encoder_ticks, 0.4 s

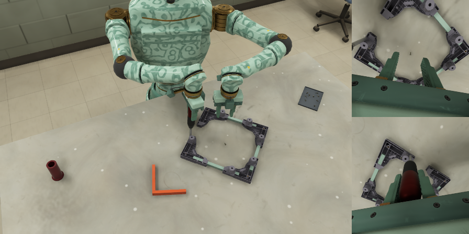R joints 99 -3 -75 67 126 -127 7, 539 58 182, -1 1 -100, -96 -29 1, 32. L joints 106 43 -92 102 127 -109 94, 518 200 151, -1 0 -100, 0 100 0, 46. Torso joints 232. Base. Camera 1340 -66 1086, -66 5 -75, 7 100 0
3171,2014,1192,2810,3483,603,2127,32,3249,2537,1002,3213,3496,810,3121,46,232,0,0,2048

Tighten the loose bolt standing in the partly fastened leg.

3169,2018,1192,2819,3480,605,2130,0,3249,2537,1002,3213,3496,810,3121,46,232,0,0,2048
